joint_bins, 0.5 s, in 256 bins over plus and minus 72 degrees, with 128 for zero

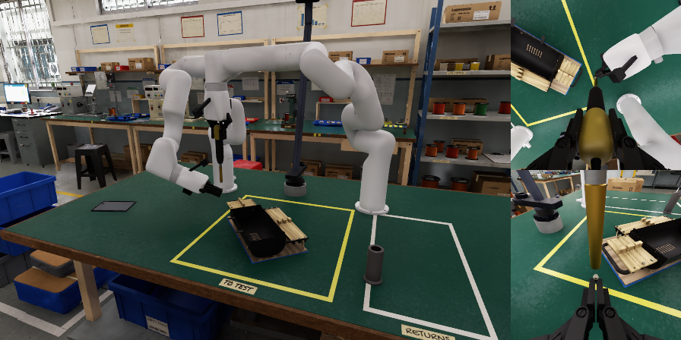R joints -7 9 -14 151 47 80 -166, 287 -244 83, -28 86 -43, 95 31 0, 2. L joints 39 29 43 71 -20 87 -119, 279 -219 317, 0 -1 -100, -32 -95 1, 34. Camera 1280 342 530, -88 -37 -30, -38 92 -2

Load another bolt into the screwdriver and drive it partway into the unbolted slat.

128 128 128 128 128 128 128 0 126 127 128 135 129 122 128 0
